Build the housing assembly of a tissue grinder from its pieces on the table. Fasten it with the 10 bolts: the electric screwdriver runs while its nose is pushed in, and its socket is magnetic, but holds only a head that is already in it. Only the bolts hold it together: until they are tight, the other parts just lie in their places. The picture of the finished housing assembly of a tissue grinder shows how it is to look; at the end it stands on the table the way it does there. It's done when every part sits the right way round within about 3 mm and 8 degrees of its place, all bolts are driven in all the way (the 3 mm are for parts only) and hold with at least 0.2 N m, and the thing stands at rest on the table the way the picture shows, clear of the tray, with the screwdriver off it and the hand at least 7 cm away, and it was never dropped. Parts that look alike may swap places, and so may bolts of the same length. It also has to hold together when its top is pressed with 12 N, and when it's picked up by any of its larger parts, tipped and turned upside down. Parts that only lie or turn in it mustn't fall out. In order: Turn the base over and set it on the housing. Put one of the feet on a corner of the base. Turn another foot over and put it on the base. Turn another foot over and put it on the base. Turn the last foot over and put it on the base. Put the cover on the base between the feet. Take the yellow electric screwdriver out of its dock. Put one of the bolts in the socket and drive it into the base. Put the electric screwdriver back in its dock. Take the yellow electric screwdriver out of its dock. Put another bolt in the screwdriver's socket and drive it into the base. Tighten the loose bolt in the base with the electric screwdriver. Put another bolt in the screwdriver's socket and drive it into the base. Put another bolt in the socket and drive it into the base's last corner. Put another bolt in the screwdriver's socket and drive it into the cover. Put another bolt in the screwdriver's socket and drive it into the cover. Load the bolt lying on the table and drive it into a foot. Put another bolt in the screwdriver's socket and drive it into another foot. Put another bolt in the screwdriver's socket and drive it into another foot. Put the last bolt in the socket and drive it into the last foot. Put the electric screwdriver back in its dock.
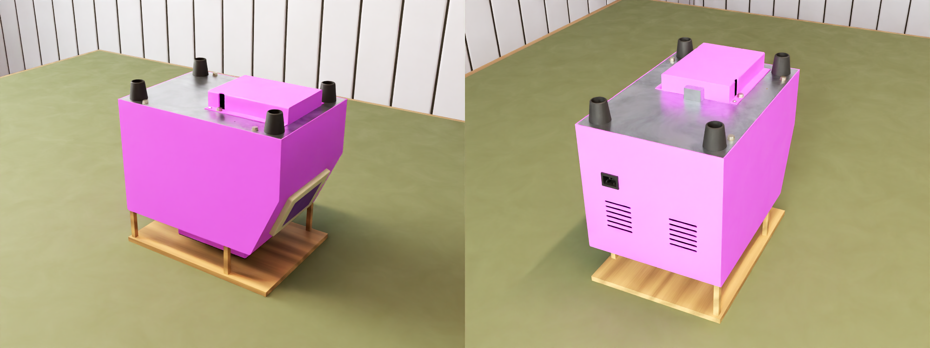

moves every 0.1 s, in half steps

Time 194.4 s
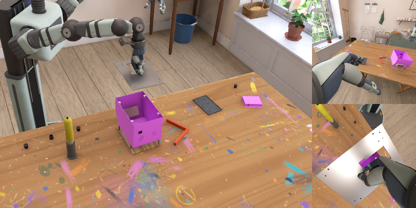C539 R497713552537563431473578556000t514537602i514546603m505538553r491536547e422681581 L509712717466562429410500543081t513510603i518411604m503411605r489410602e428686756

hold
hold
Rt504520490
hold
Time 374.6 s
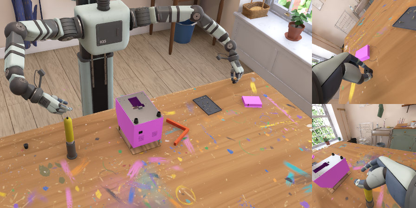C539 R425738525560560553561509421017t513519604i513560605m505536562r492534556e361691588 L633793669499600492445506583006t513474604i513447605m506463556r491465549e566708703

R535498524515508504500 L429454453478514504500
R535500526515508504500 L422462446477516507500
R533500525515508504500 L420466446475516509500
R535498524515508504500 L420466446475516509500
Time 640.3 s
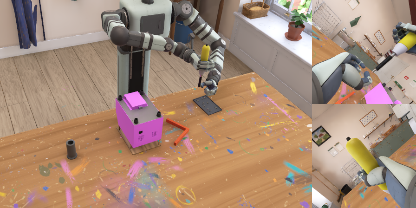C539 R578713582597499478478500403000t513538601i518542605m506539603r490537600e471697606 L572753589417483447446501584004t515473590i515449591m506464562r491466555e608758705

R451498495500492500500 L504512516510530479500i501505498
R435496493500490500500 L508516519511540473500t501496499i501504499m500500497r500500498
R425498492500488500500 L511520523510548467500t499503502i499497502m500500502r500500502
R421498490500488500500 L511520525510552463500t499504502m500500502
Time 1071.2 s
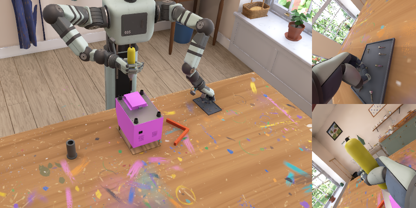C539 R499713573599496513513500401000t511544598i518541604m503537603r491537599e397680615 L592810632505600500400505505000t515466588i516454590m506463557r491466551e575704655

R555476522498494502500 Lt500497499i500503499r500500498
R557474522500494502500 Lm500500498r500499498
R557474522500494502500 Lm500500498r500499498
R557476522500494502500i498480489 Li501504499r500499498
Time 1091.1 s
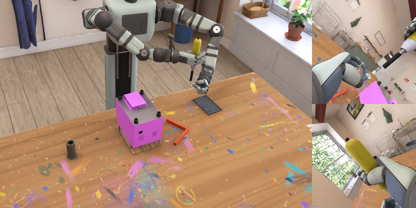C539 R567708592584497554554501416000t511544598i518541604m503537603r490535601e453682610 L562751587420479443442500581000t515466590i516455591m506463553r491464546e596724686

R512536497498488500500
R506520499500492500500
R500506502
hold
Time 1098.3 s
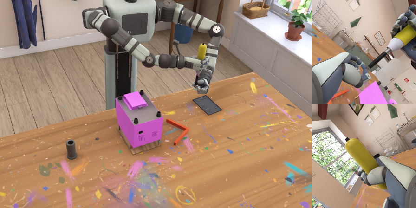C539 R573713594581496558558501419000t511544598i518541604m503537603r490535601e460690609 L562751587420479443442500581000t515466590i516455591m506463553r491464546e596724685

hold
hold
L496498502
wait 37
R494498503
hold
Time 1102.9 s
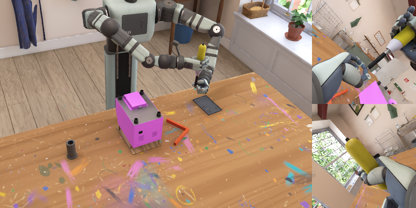C539 R573714594581496558558501419000t511544598i518541604m503537603r490535601e460691609 L562751587420479443442500581000t515466590i516455591m506463553r491464546e596724685

R496500502
hold
hold
hold
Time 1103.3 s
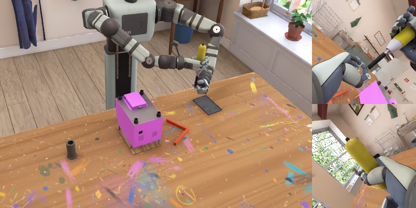C539 R573714594581496558558501419000t511544598i518541604m503537603r490535601e460691609 L562751587420479443442500581000t515466590i516455591m506463553r491464546e596724685

hold
hold
hold
hold
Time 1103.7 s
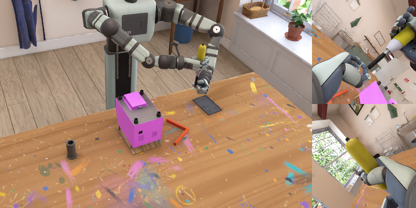C539 R573714594581497558558501419000t511544598i518541604m503537603r490535601e460691609 L562751587420479443442500581000t515466590i516455591m506463553r491464546e596724685

hold
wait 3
R496494502
R496492502
R496492502
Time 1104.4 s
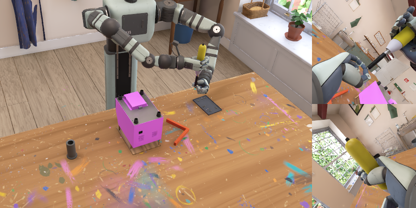C539 R573714594581497558558501419000t511544598i518541604m503537603r490535601e460690609 L562751587420479443442500581000t515466590i516455591m506463553r491464546e596724685

R496492502
R496492502
hold
hold
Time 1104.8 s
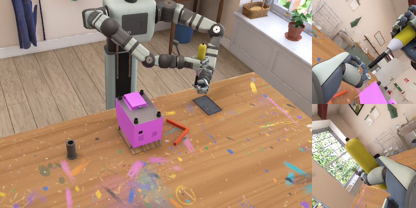C539 R573713594581496558558501419000t511544598i518541604m503537603r490535601e460690609 L562751587420479443442500581000t515466590i516455591m506463553r491464546e596724685

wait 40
R496498502
R496500502
hold
R496500502
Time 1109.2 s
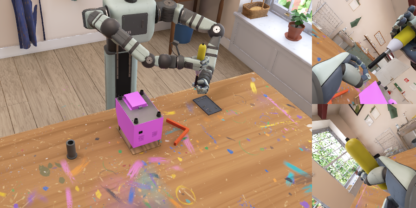C539 R573713594581496558558501419000t511544598i518541604m503537603r490535601e460690609 L562751587420479443442500581000t515466590i516455591m506463553r491464546e596724685

hold
R496500502
hold
R496500502
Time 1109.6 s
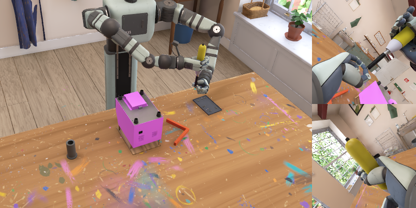C539 R573714594581496558558501419000t511544598i518541604m503537603r490535601e460691609 L562751587420479443442500581000t515466590i516455591m506463553r491464546e596724685

hold
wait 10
R496498502
hold
hold
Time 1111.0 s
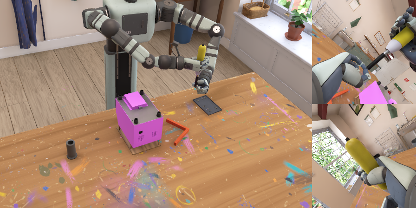C539 R573714594581496558558501419000t511544598i518541604m503537603r490535601e460691609 L562751587420479443442500581000t515466590i516455591m506463553r491464546e596724685

R496498502
hold
R496496502
R496494502
R496490502
R496488502
Lt500495497
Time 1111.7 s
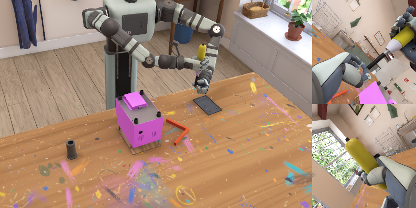C539 R573714594581496558558501419000t511544598i518541604m503537603r490535601e460691609 L562751587420479443442500581000t516466590i516455591m506463553r491464546e596724685

R496492502 Li501504497
hold
hold
hold
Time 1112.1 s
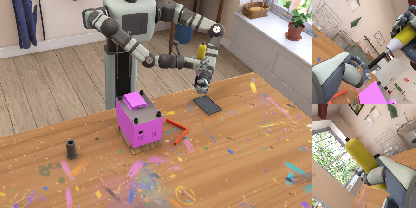C539 R573713594581496558558501419000t511544598i518541604m503537603r490535601e460690609 L562751587420479443442500581000t516466590i517455591m506463553r491464546e596724685

hold
hold
hold
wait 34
Lt500497498i500503498
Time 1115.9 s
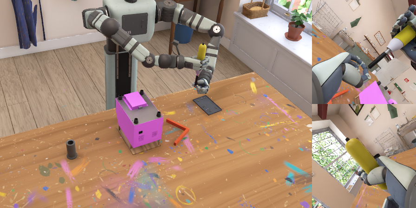C539 R573713594581496558558501419000t511544598i518541604m503537603r490535601e460690609 L562751587420479443442500581000t515466590i517455591m506463553r491464546e596724685

Lt500499500i500501500
Lt500501500i500499500
hold
Lt500502500i500498500
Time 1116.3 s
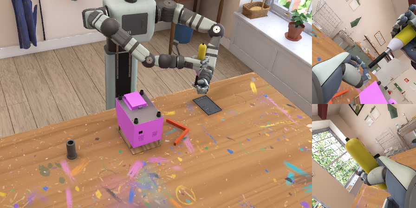C539 R573713594581496558558501419000t511544598i518541604m503537603r490535601e460690609 L562751587420479443442500581000t515466590i517454591m506463553r491464546e596724685

Lt500505500i500496500m500501503r500501503
Lt500507500i499494500m500500505r500501504
Lt499506500m500500506r500501504
Lm499500505r500501505
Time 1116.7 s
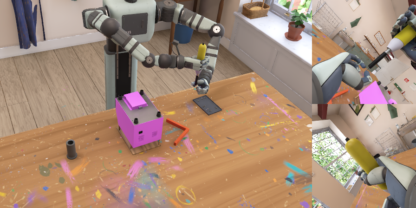C539 R573713594581496558558501419000t511544598i518541604m503537603r490535601e460690609 L562751587420479443442500581004t515473590i516449591m506463558r491465550e596724685

Li499499501m499500504r500501504
Lm500500503r500501504
Lm500500502
L498498502
hold
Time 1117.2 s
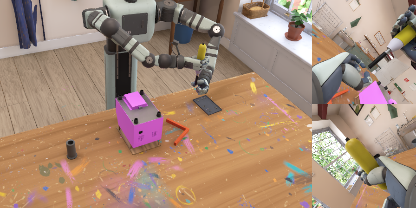C539 R573713594581496558558501419000t511544598i518541604m503537603r490535601e460690609 L562751587420479443442500581006t514474590i515447592m505463562r491466555e596724685

L503500506
L511502513
L516502518
R496496502 L516502516
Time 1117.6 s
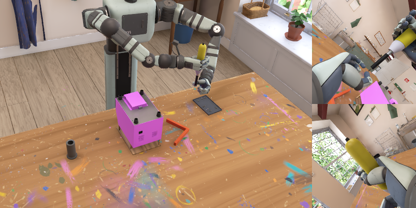C539 R573713594581496558558501419000t511544598i518541604m503537603r490535601e460690609 L565752589420479443442500581006t514474590i515447592m505463562r491466555e597724687

L511502511
L505500506
hold
hold
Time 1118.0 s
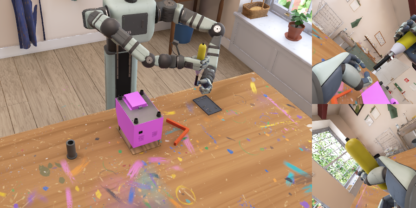C539 R573713594581496558558501419000t511544598i518541604m503537603r490535601e460690609 L567753591420479443442500581006t514474590i515447592m505463562r491466555e597724688

hold
hold
hold
hold
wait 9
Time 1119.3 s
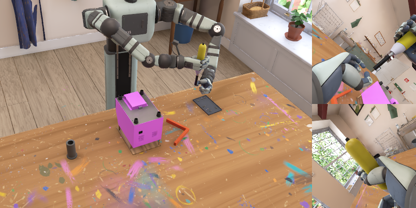C539 R573713594581496558558501419000t511544598i518541604m503537603r490535601e460690609 L567752591420479443442500581006t514474590i515447592m505463562r491466555e597724688

hold
hold
hold
hold
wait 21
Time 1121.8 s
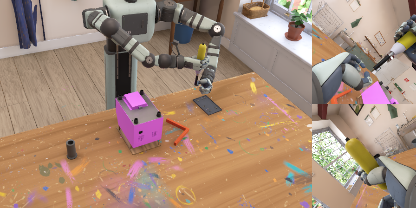C539 R573713594581496558558501419000t511544598i518541604m503537603r490535601e460690609 L567752591420479443442500581006t514474590i515447592m505463562r491466555e597724688

hold
hold
hold
hold
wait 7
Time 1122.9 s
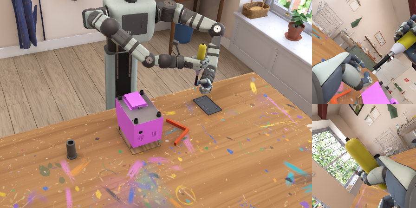C539 R573713594581496558558501419000t511544598i518541604m503537603r490535601e460690609 L567752591420479443442500581006t514474590i515447592m505463562r491466555e597724688

hold
hold
hold
hold
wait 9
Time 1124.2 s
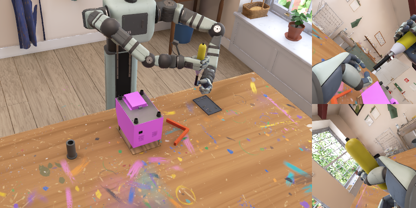C539 R573713594581496558558501419000t511544598i518541604m503537603r490535601e460690609 L567752591420479443442500581006t514474590i515447592m505463562r491466555e597724688

hold
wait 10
R490496497
R481496492
R466498482498502500500
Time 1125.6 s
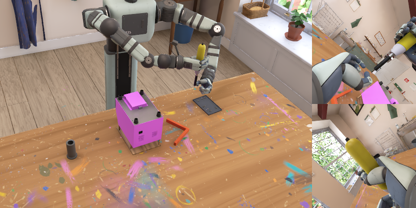C539 R571713593581496558558501419000t511544598i518541604m503537603r490535601e458690609 L567753591420479443442500581006t514474590i515447592m505463562r491466555e597724688

R453498473498504500500
R438498462498506500500 L496496500
R429498457500506500500 L494494499
R424500452500506502500 L487486493502500498500
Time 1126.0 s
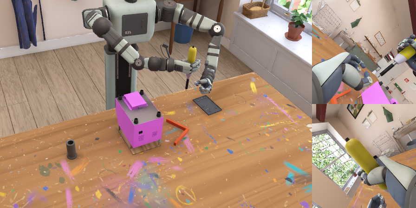C539 R560713585584496554555500416000t511544598i518541604m503537603r490535601e449688606 L566752590420479443442500581006t514474590i515447592m505463562r491466555e597724688

R422498450498506502500 L476478484504502496500
R422498452498506500500 L465466476505502491500
R424498452500506500500 L454456467507504487500
R426500452500506500500 L445448460508504485500e496458478
